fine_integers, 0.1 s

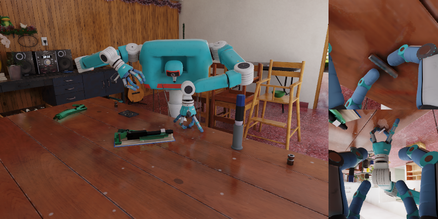R 389 -152 989, 0 71 -70, -71 50 50, 58, tips 0 -36 123, 35 0 124, 0 36 123, -35 0 123. L 397 105 760, 0 0 -100, 78 -62 0, 20, tips 0 17 111, 95 0 110, 0 -17 111, -96 0 108. Base. Camera 1515 171 1216, -94 -16 -30, -16 99 -2
38895,-15239,98937,-10116,24533,10194,5790,0,-3567,12302,3526,0,12352,0,3564,12331,-3545,0,12306,39724,10454,75975,-28264,-13691,14,2033,0,1665,11069,9464,0,11000,0,-1708,11132,-9645,0,10831,0,0,0

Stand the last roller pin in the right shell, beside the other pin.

38897,-15236,98935,-10119,24531,10194,5756,0,-3493,12299,3470,0,12346,0,3611,12328,-3484,0,12301,39727,10462,75980,-28262,-13694,15,1333,0,1315,11169,9690,0,10769,0,-1258,11132,-9667,0,10866,1,0,-3
